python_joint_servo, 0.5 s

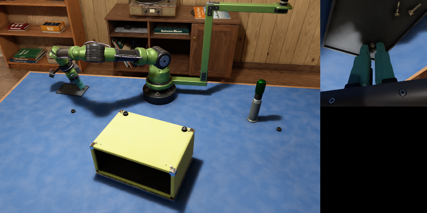R joints 47 69 -69 87 20 95 87, -12 -422 22, -18 29 -94, -84 -54 0, 11. Camera 1140 166 814, -78 -11 -61, -13 99 -1
arm.servo_j([0.813, 1.210, -1.202, 1.525, 0.347, 1.659, 1.518])
arm.gripper.move(0.011)

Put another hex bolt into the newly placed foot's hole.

arm.servo_j([0.813, 1.213, -1.202, 1.526, 0.351, 1.657, 1.518])
arm.gripper.move(0.007)
